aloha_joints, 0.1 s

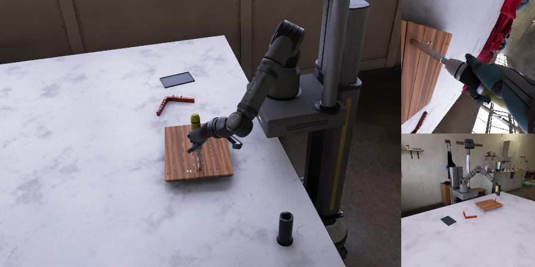R joints -77 47 -30 91 -49 65 46, 443 229 924, 12 -88 -45, 97 19 -11, 0, tips 57 80 65, 17 26 66, 4 23 53. Torso joints 530. Base. Camera 575 1418 1802, -10 -80 -59, -98 18 -6
[-1.348, 0.812, -0.521, 1.590, -0.851, 1.129, 0.800, 0.00, 0.057, 0.080, 0.065, 0.017, 0.026, 0.066, 0.004, 0.023, 0.053, 0.530, 0.000, 0.000, 0.000]

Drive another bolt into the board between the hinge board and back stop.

[-1.412, 0.709, -0.577, 1.790, -0.913, 0.991, 1.008, 0.00, 0.054, 0.080, 0.067, 0.018, 0.025, 0.058, 0.004, 0.027, 0.049, 0.530, 0.000, 0.000, 0.000]
